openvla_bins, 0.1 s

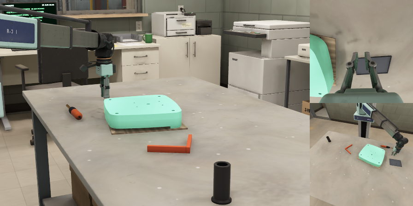R -215 -39 1951, 1 97 23, -45 -20 87, 19. Base. Camera 473, -1 -97 -23

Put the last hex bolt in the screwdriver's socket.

134 126 135 129 150 133 44 128 128 128
